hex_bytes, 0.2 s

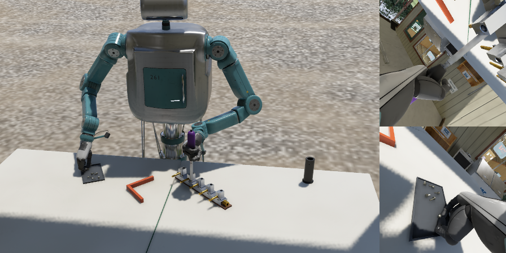R -504 1083 1801, 0 100 0, -33 0 -94, 0, tips 18 40 105, 19 54 106, 6 45 63. L 21 899 1593, 45 1 -89, 88 11 45, 0, tips 35 -64 103, 20 -37 68, 5 -37 67. Base. Camera 1841, -1 43 90, 100 2 0

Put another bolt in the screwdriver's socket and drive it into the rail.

800800800800800800FFF800800800800800800800800800800800800800800800FFF800800800800800800800800800800800800
